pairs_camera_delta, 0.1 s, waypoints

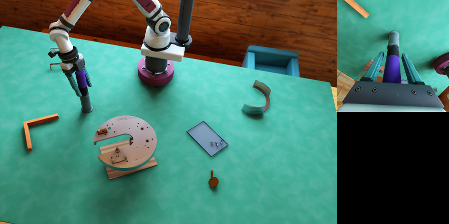R -329 -91 1224, 17 73 67, 50 -64 58, 52. Camera 1042, 7 -63 -77

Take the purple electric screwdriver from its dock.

position x=+0 y=+0 z=-1 rotation rx=+0.3 ry=+0.0 rz=-0.1 grip=-34
